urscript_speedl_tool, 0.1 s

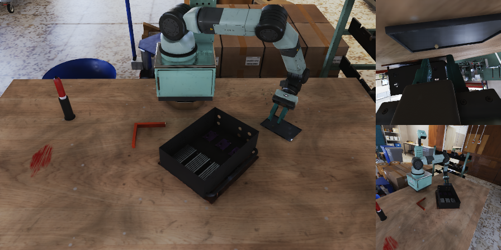R 368 854 968, -48 59 -65, 81 0 -59, 30. Camera 897, 0 67 74, 100 0 0

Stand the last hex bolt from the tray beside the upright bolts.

speedl(in_tool([0.000, -0.002, 0.000, -0.13, -0.02, -0.07]), a=5)
rq_move(175)
